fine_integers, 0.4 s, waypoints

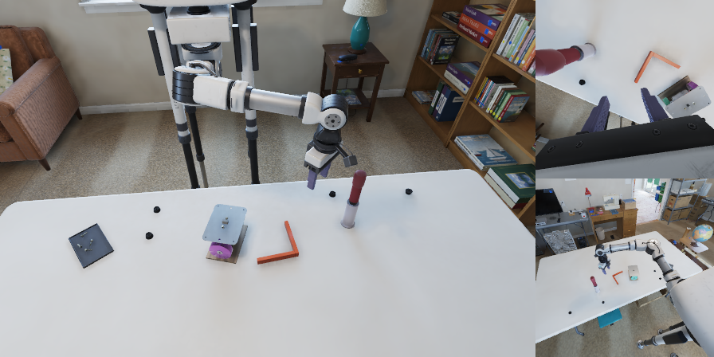R 704 323 242, -5 -5 -100, 70 -71 0, 56. Base. Camera 1331 127 851, -72 6 -69, 9 100 -1
70388,32300,24194,28773,11796,-1095,5561,0,0,0

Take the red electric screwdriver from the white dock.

68450,45146,26795,27227,15773,33,5561,1,19,0
